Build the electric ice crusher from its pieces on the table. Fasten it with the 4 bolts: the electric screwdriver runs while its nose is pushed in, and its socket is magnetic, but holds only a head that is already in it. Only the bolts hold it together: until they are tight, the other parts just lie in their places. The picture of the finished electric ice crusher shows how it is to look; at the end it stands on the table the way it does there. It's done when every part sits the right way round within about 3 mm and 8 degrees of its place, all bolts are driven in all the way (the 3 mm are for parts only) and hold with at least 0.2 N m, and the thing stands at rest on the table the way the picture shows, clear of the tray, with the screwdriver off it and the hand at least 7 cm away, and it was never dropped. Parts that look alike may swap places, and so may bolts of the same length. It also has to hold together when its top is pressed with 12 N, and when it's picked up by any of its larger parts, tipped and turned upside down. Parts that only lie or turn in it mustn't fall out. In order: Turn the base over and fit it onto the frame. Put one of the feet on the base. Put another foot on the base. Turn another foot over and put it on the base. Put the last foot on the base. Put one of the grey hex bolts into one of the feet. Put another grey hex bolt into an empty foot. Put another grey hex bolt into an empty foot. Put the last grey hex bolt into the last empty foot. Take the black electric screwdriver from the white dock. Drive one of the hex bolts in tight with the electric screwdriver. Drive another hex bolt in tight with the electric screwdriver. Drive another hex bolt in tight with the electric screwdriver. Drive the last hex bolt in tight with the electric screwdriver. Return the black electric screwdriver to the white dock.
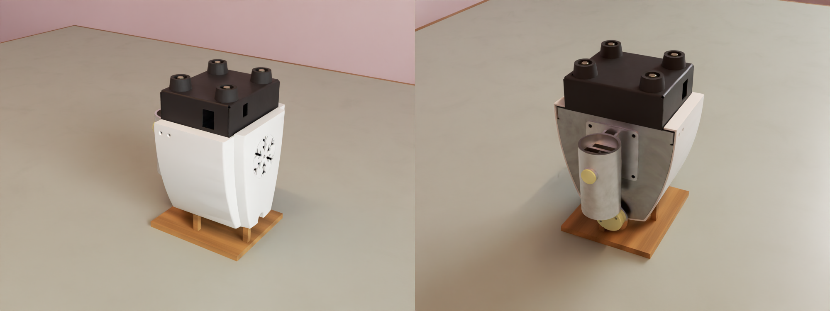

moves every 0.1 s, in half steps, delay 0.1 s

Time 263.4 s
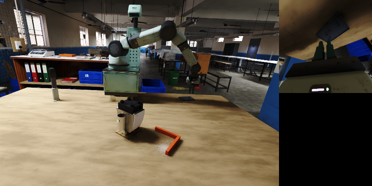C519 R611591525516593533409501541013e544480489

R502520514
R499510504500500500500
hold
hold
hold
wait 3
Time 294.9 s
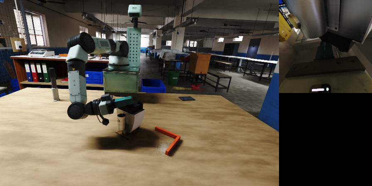C519 R495559392597477509491503600006e429505432

R500502500
R500504500
R500504500
R500504500
hold
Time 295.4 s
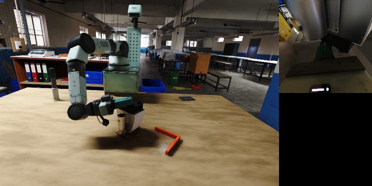C519 R495560392597477509491503600006e429506432

hold
hold
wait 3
Re524490490
R499502502499500502500
hold
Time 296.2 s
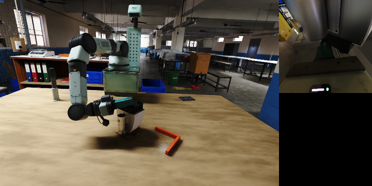C519 R495560392597477509491503600006e432505431

hold
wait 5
R497500500502500501510
hold
hold
hold
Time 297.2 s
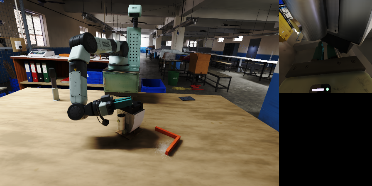C519 R494560392597477509492503600016e432505431

hold
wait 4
Re512498497
hold
hold
hold
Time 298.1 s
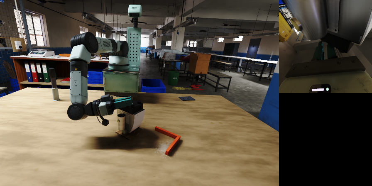C519 R494560392597477509492503600016e433504430

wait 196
R500496500
R500488500
R500476500498500499500
R502462501
R502444501496500499500
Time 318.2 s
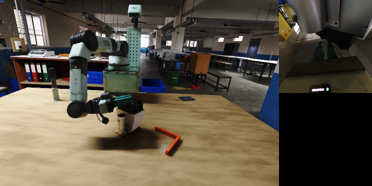C519 R495556392597477509492504600016e433502431

R500426500494500498500
R500416500490502497500
R501412498487506498500
R505424496483514500500
R510442497482520504503
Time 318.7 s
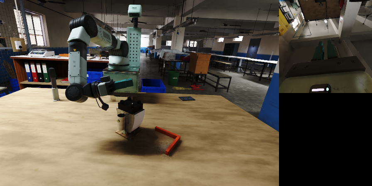C519 R495535392597477506497514599016e432482435

R521464498481524509500
R536478501479526512500
R554490507477524515500
R565498513477522518495
R576504518475518521500
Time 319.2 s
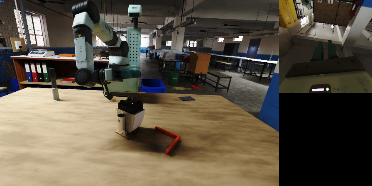C519 R506529393599487489515533593019e436467441

R584510524474512526500
R591512531473506527500
R590512536473504527500
R585514539473500527500
R582516540474496528497
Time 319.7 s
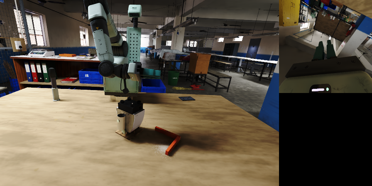C519 R529532401598507483510558581014e450457444

R582520544476494527507
R579524547476492527500
R575526554476490527500
R574526558476486527500
R571524559476486527500
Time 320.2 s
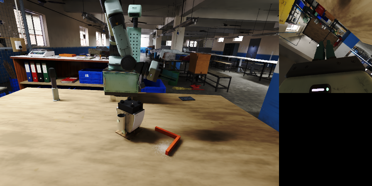C519 R549539415595527488487575565011e465451448

R568520559477484528500
R571520566477482528500
R570522568478482526500
R568524574481480526500
R560524573483480527500
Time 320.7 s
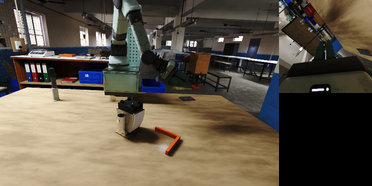C519 R567545432588548495459580545011e481445455

R560526578483478527500
R555528577483478527500
R555532581486478527500
R552532582487476528500
R551530584489476529500
